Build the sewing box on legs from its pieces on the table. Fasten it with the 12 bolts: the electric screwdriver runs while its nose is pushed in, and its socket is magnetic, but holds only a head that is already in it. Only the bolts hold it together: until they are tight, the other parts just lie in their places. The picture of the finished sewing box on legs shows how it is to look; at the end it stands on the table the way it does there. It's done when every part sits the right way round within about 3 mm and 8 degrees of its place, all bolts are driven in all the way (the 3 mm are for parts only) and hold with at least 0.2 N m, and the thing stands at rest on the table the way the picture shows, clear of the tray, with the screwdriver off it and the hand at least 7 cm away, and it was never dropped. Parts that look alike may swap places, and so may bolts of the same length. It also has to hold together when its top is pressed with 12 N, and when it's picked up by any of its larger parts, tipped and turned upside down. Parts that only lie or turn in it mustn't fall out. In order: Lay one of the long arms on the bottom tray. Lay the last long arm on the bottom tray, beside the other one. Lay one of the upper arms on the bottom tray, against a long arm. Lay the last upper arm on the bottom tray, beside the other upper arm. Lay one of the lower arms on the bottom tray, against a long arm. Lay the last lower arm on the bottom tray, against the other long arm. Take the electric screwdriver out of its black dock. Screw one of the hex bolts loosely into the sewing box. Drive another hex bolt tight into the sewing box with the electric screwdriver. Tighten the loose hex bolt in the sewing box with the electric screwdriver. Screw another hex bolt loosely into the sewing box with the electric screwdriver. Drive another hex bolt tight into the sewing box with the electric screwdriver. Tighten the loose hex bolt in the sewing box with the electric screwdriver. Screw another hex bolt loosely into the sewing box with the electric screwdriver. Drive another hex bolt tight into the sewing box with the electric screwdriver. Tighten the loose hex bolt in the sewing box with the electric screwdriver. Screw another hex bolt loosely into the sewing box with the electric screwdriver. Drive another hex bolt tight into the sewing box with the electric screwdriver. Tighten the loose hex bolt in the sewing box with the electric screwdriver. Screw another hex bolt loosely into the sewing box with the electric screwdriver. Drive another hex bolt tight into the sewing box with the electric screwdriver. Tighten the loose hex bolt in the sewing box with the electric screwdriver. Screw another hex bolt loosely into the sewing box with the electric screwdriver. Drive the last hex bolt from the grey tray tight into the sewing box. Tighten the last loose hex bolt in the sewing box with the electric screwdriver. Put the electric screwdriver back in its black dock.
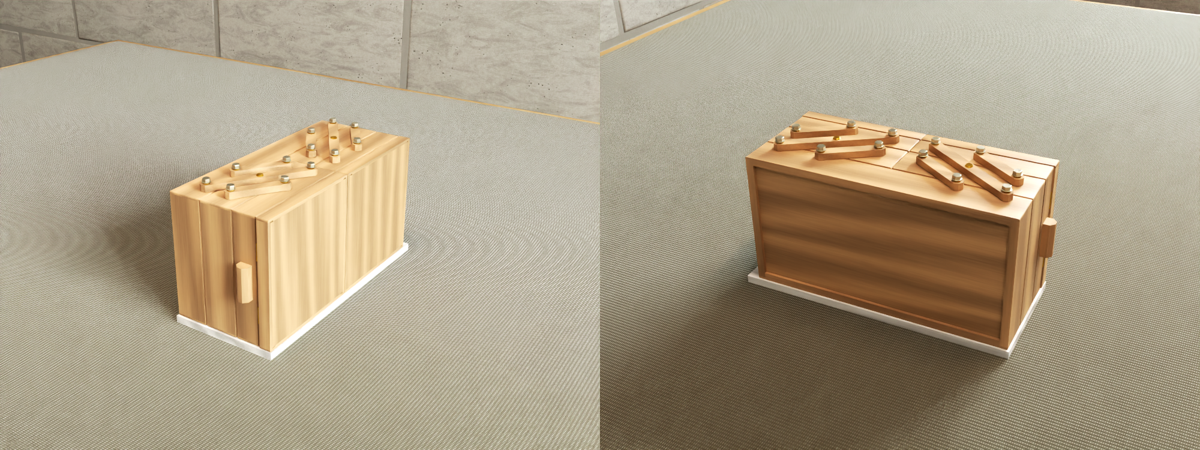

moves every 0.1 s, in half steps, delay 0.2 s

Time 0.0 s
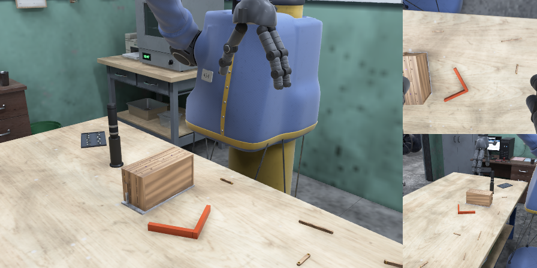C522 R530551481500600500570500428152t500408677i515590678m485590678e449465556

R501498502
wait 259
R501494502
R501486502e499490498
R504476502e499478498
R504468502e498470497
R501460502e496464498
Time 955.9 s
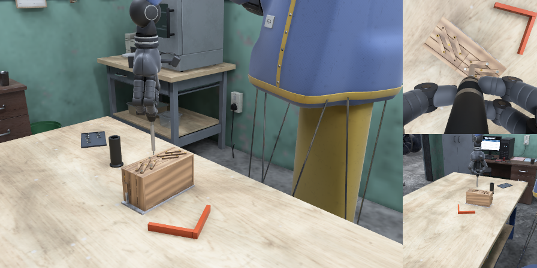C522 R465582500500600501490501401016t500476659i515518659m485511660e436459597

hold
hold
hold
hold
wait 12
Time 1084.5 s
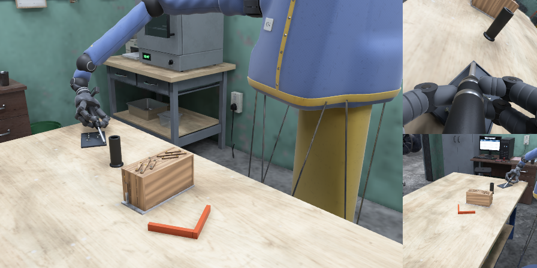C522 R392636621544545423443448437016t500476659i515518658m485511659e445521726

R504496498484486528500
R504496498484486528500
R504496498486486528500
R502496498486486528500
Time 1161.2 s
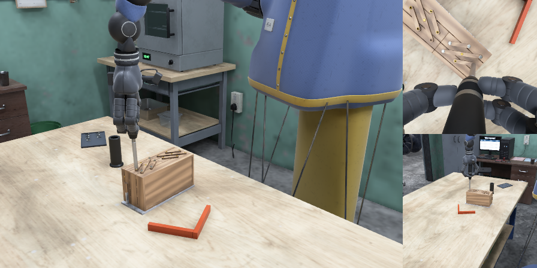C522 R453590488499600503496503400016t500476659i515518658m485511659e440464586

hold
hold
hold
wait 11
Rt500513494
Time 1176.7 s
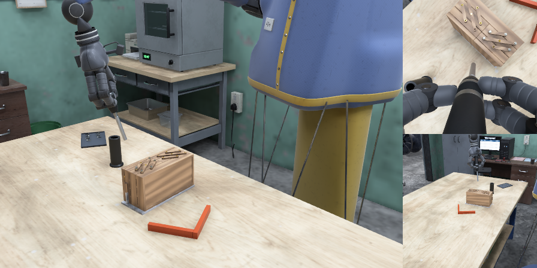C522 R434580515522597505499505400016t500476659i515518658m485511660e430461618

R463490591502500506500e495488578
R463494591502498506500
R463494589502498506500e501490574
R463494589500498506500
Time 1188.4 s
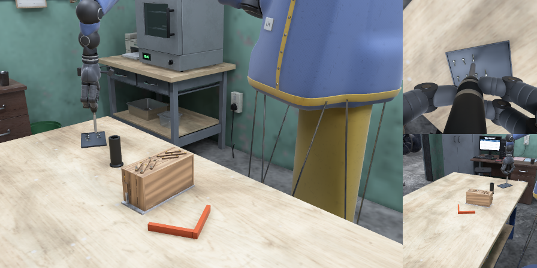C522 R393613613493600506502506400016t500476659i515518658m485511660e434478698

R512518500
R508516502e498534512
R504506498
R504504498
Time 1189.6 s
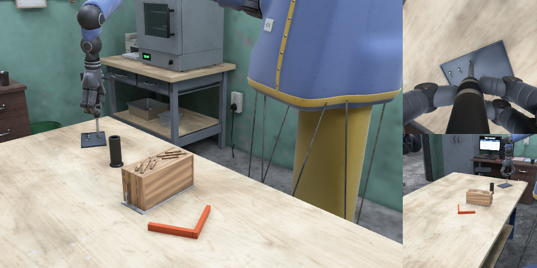C522 R396618610495600507475506403015t500476659i515518658m485511659e431486697

R510498488500538500500
R510498486498536500500i500485491e494508490
R510498486498536500500
R512496486500536500500e494504490
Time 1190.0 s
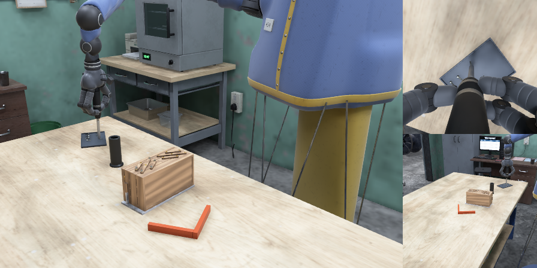C522 R398618608497600508449505414015t500476659i515518659m485511659e430487694

R512496488500538500500e496496486
R510498486500538500500
R512496488500536500500
R512496488498536500500e496508496
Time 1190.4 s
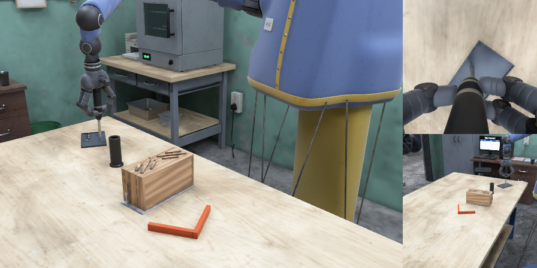C522 R400618605499600509427505432015t500476659i515518659m485511659e429487691

R510498488498538500500m500496498
R510496486498536500500
R510496486500534500500
R510498488500530500500
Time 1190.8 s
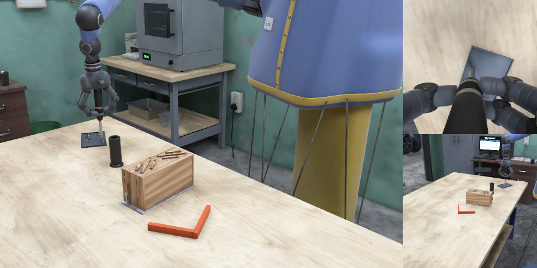C522 R402618603501600508411505455016t500476659i515518659m485511659e428488691

R512496488500524500500
R514496488500514500500
R514498488500506500500e498500494
hold
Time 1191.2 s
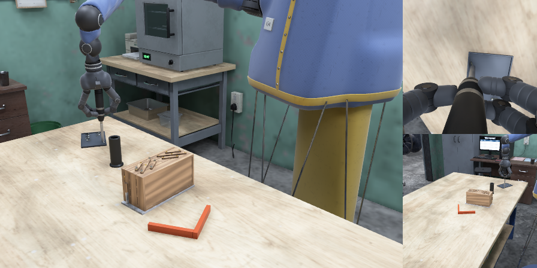C522 R404618600503600507404505472016t500476659i515518659m485511659e428489689

Rm500496499
hold
hold
hold
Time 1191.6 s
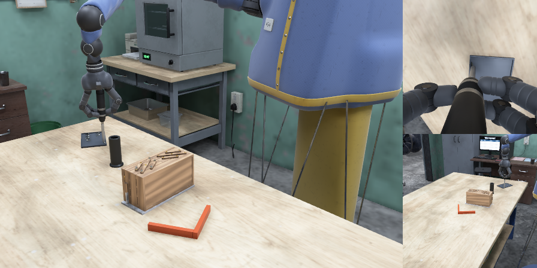C522 R404618600503600508404505473016t500476659i515518659m485511659e428489689

hold
hold
hold
hold
Ri500484491
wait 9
Ri500484490
hold
Rm500497499
hold
hold
hold
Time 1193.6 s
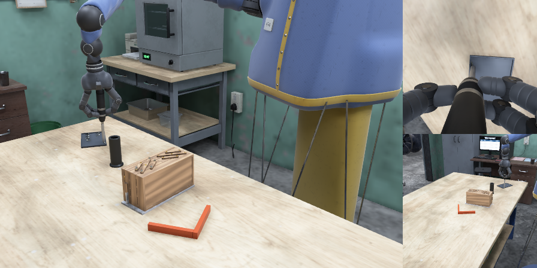C522 R404618600503600507404505473016t500476659i515518658m485511659e428489689

hold
hold
hold
hold
hold
Rm500497500
hold
hold
Rt500512494
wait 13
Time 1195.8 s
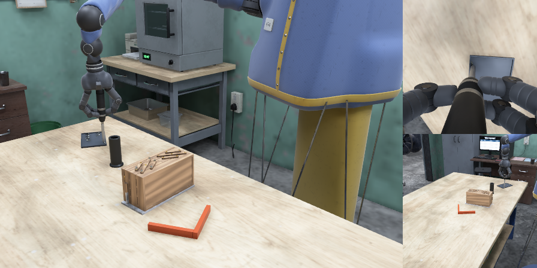C522 R404618600503600507404505473016t500476659i515518658m485511659e428489689

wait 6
Rm500498500
hold
hold
hold
hold
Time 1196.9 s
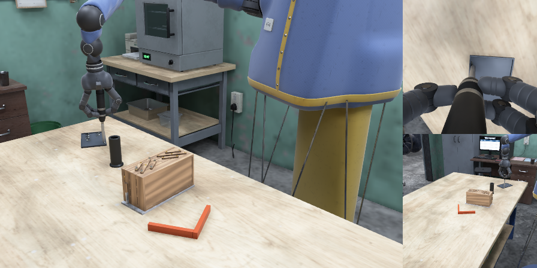C522 R404618600503600507404505473016t500476659i515518658m485511659e428489689

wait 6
Ri500484489
hold
hold
R504496498
R506496494m500498501
R506498492
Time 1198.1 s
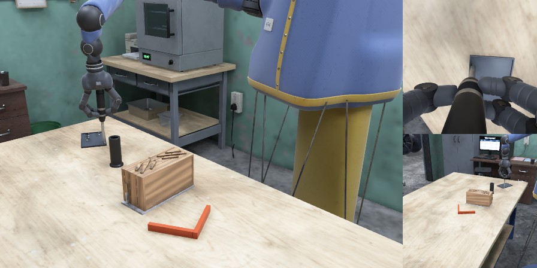C522 R404618600503600508404505473016t500476659i515518658m485511659e428489688

R508496492
R508494492
R504488496498500500500
R502484500m500498500
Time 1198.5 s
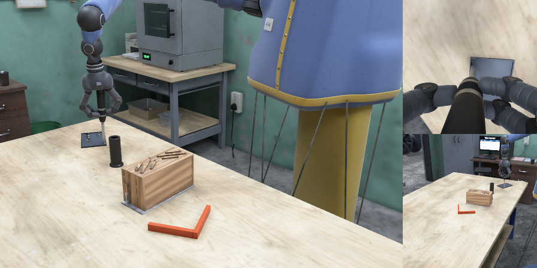C522 R405618598503600508404505473016t500476659i515518658m485511660e427489687

R498486508492504496500
R494490516486506492500
R490496526478510486500
R488500532474512484500
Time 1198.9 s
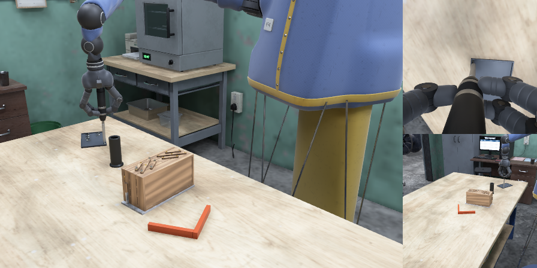C522 R405616600506600502403506475016t500476659i515518658m485511660e430490694

R484502534472512482500e535534583
R483502534472514480500
R485504534472514480500
R487508534472512480500
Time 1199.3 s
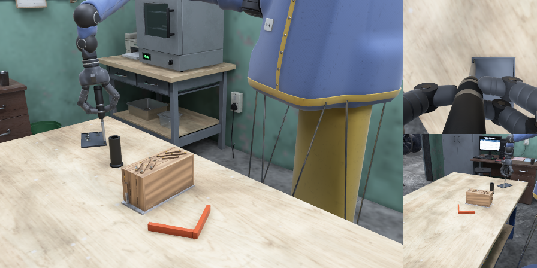C522 R402617605517597484403514481016t500476659i515518658m485511660e437497711

R486510532472512478500
R486512530472512478500
R488516530472512478500i500484490e518536530
R488518530474512476500
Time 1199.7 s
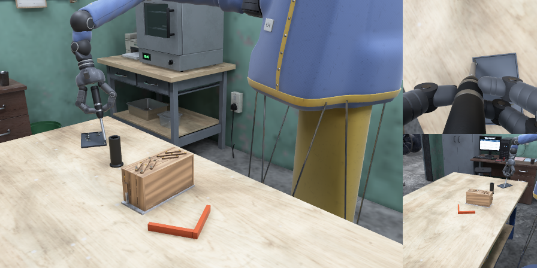C522 R398620613532586461405528486016t500476659i515518658m485511660e443505722

R488518528474512476500
R490524526474512476500
R490522526474510476500
R492522524476508476500
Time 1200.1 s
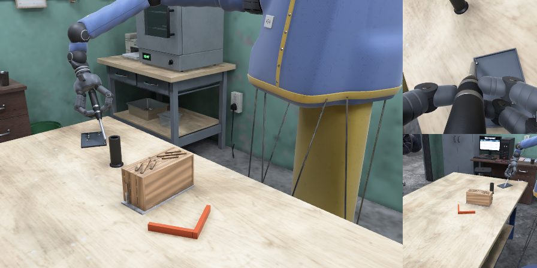C522 R396624618541572445410541487016t500476659i515518658m485511660e445513726

R494522520478508476500m500497499
R496522518480508478500
R498518514484506484500
R500510508488504488500
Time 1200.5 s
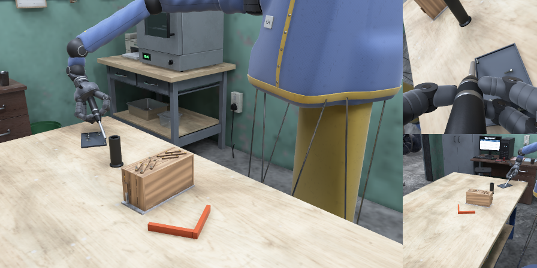C522 R394629622549553431418555484016t500476659i515518658m485511660e444522724

R502502502
hold
hold
hold
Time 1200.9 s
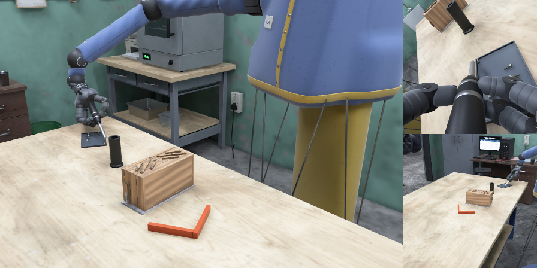C522 R393631624551544426422560482016t500476659i515518658m485511660e444525723

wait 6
Rm500496498
hold
hold
hold
hold
hold
Ri500484491
hold
hold
hold
hold
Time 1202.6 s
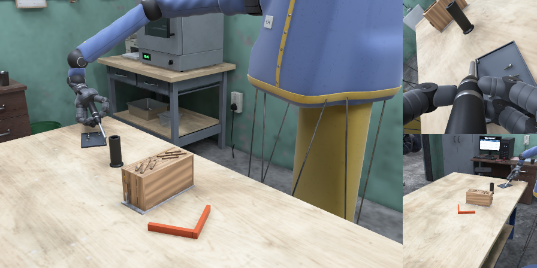C522 R393631624551544426422560482016t500476659i515518658m485511660e444526723

hold
hold
hold
hold
hold
hold
hold
hold
hold
hold
hold
hold
Rm500496497
hold
hold
hold
Ri500485491
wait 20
Ri500485492
hold
hold
Rm500495497
hold
hold
hold
hold
hold
hold
Rt500512495
hold
hold
hold
hold
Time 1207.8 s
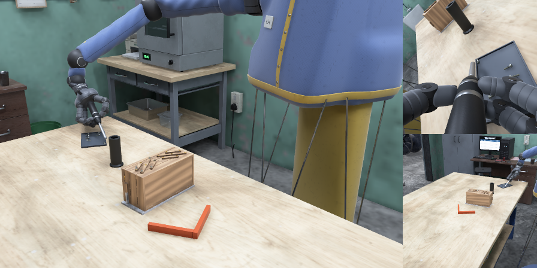C522 R393631624551544426422560482016t500476659i515518658m485511660e444526723

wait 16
Rm500494497
hold
hold
hold
hold
hold
R500498498
R494502494502498500500
R488506490
R486508490502498500500
R490508492
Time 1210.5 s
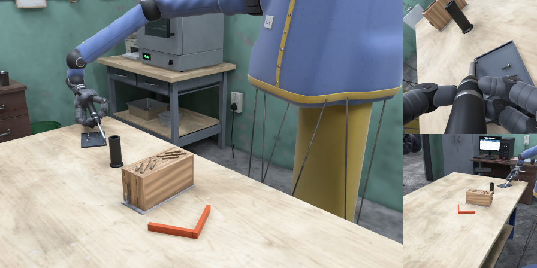C522 R392633623552544427422560482016t500476659i515518658m485511660e442526720

R498506496m500494496
R506506498
R510504498
R512500498
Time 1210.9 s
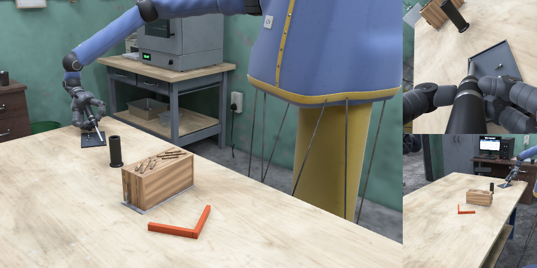C522 R390635622553545428423561481016t500476659i515518658m485511660e440527717

R514498498t500511495
R512496498
R508496498
hold
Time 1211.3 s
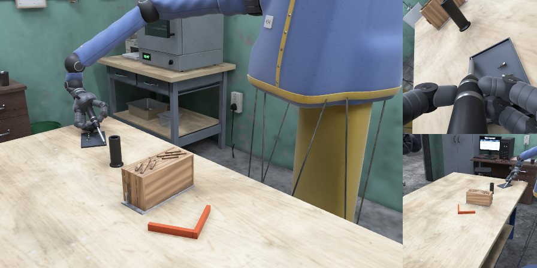C522 R392636622552545427423561481016t500476659i515518658m485511660e441528719

hold
hold
hold
Ri500486493
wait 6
Rm500493495
R504496498
hold
hold
R504496496
hold
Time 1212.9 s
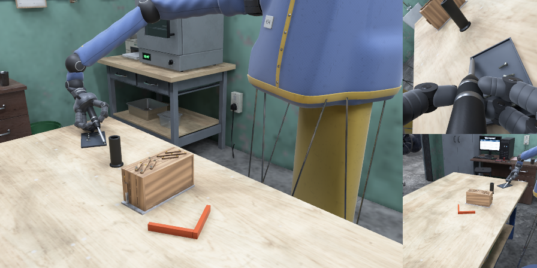C522 R393636622552544427423561481016t500476659i515518658m485511660e441528719

R502496500
hold
hold
R504496498i500486494
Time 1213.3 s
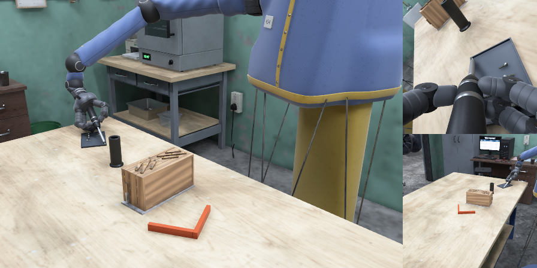C522 R393636622552545427423561481016t500476659i515518658m485511660e441528719

hold
hold
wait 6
Rm500493494
R502496498498494510500
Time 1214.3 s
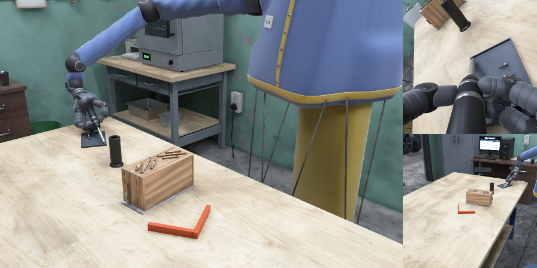C522 R393636622552545427423561481016t500476659i515518658m485511660e441528719

R502496498490486522500
R502496496486484526500
R504496496486484528500
R504498498486484530500
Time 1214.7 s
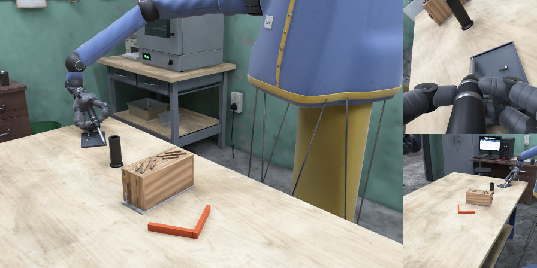C522 R392636621552546428418549471016t500476659i515518658m485511660e441526719

R504498498486486530500m500492494
R504496496486486528500
R504496496486484528500
R504496496486484528500
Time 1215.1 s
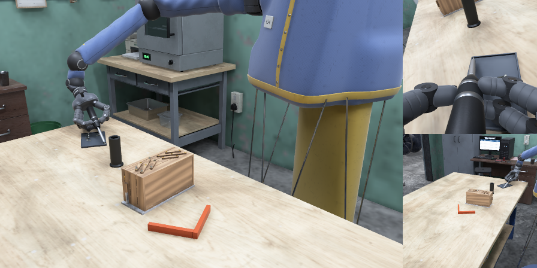C522 R392636621550548428413526458016t500476659i515518657m485511660e442524721

R504496498486484528500
R504496498486486530500i500487495
R504496498484486530500
R504498498484484528500
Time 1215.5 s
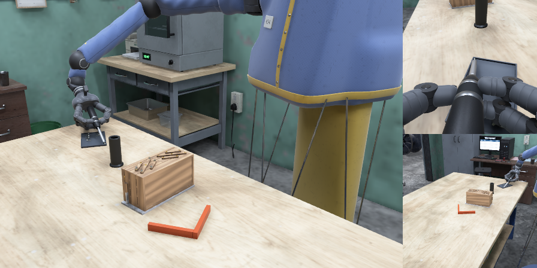C522 R392636621547550427416499445016t500476659i515518657m485511660e443522723

R502498496486484528500
R502496498486486528500
R504496498486486528500
R504496498486486528500
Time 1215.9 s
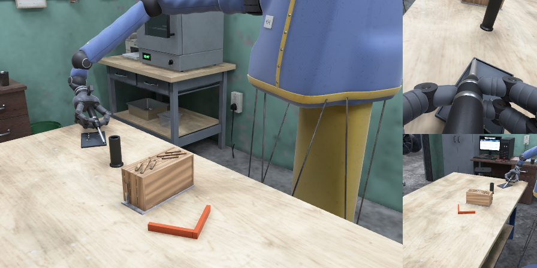C522 R392636621545551427424478438016t500476659i515518657m485511660e444521724

R502496498486486530500
R502496498486486530500
R504494498486486528500
R504496498486486528500
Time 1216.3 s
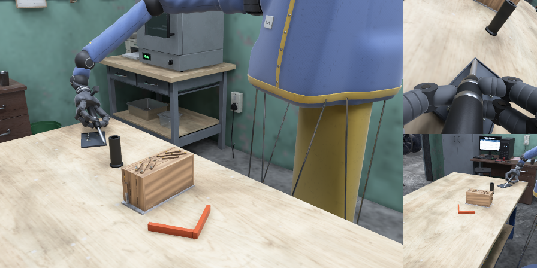C522 R392636621542551425439456435016t500476659i515518657m485511660e446520726

R504498498486484528500
R502496498484484528500
R502496498484486528500i500488496
R504496498486486528500t500512494
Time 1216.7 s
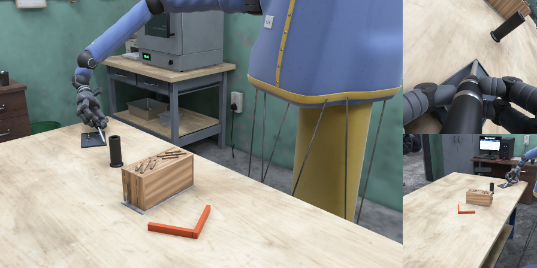C522 R392636621541550424457437435016t500476659i515518657m485511660e446519728

R504494498486486528500
R504496496490490520500
R502496496496496510500
R502496498
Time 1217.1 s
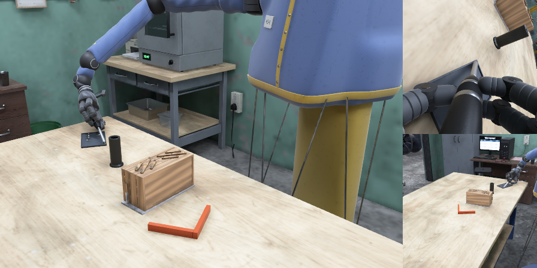C522 R392636621539549422477423440016t500476659i515518657m485511659e448519729

hold
Re530618516
hold
hold
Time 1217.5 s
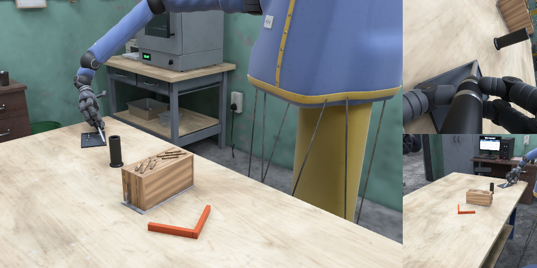C522 R392636620538550422478423440016t500476659i515517657m485511659e448521730

hold
hold
hold
Rt500513494
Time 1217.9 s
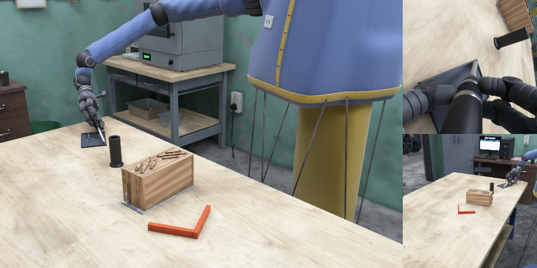C522 R392636621538550422478423440016t500476659i515518657m485511659e452533732

hold
R502494500
R498492502
R494486504
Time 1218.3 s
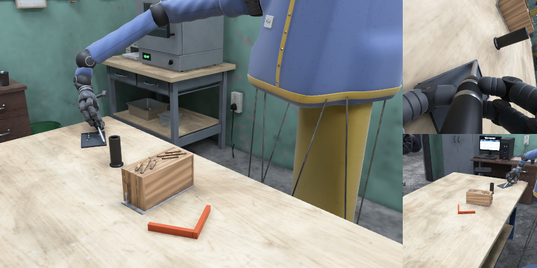C522 R392635621538550422478423440016t500476659i515518657m485511659e452533732

R492480504i500488496
R492474500504500500500
R492474494506500500500
R494480494
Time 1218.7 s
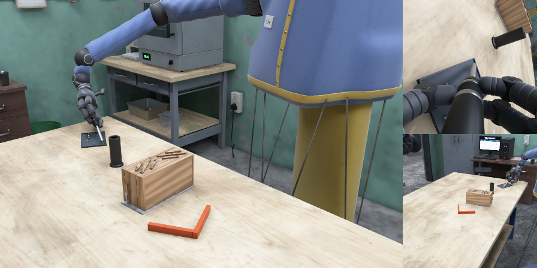C522 R390632621538550423477424439016t500476659i515518658m485511659e451532732

hold
hold
hold
hold
hold
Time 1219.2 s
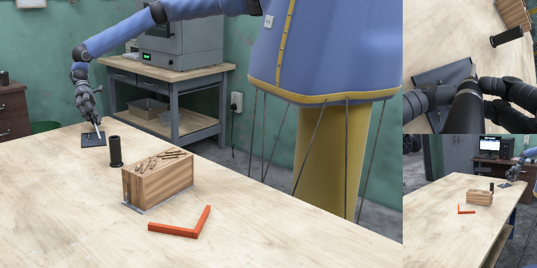C522 R389630621538551423477425438016t500476659i515518658m485511659e451531731

hold
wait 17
Rm500493495
hold
hold
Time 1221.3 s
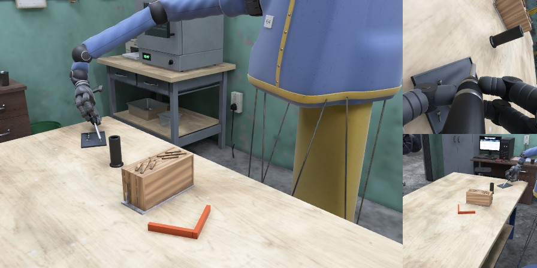C522 R389630621538551423477425438016t500476659i515518658m485511659e451531731

hold
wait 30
Rt500513493
hold
hold
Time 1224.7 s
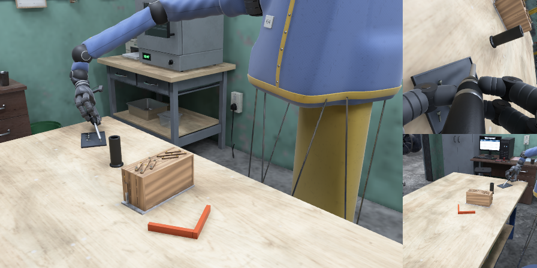C522 R389630621538551423477425438016t500476659i515518658m485511659e451531731

hold
hold
hold
hold
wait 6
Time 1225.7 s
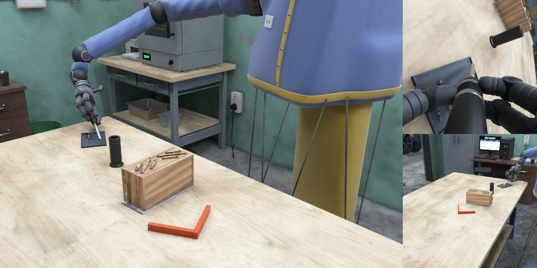C522 R389630621538551423477425438016t500476659i515518658m485511659e451531731

hold
hold
Rm500494496
hold
hold
hold
hold
hold
Rt500512494
hold
hold
hold
hold
hold
hold
Ri500487494
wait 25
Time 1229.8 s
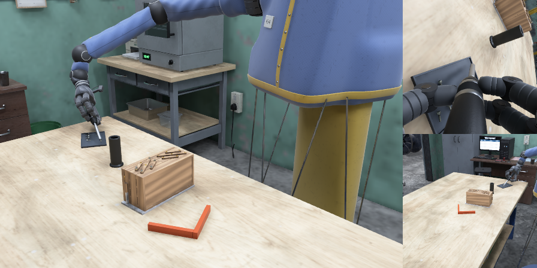C522 R389630621538551423477425438016t500476659i515518658m485511659e451531731

hold
hold
hold
hold
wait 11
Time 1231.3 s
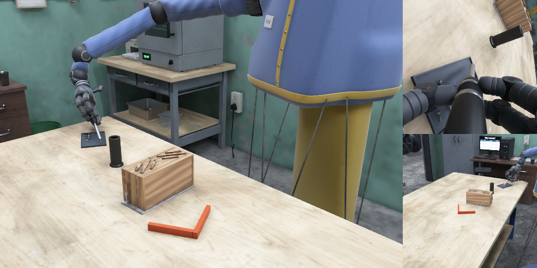C522 R389630621538551423477425438016t500476659i515518658m485511659e451531731

hold
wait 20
Ri500486493
hold
hold
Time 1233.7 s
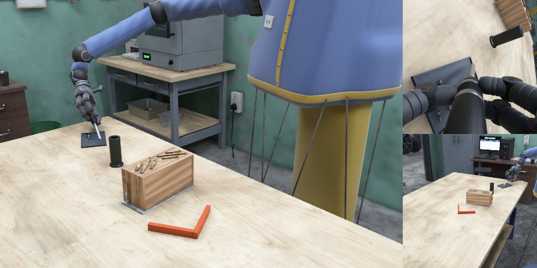C522 R389630621538551423477425438016t500476659i515518658m485511659e451531731

Rm500494497
hold
hold
R502490498502500500500
